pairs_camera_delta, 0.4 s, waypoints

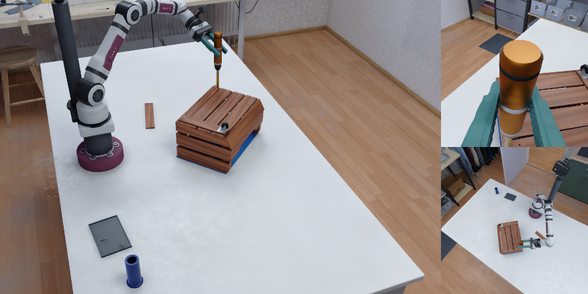R 2 -362 1820, 66 73 -17, -65 45 -61, 31. Camera 1144, 2 -79 -61

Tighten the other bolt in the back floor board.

position x=-8 y=-15 z=-7 rotation rx=+0.1 ry=-0.1 rz=+0.1 grip=-30
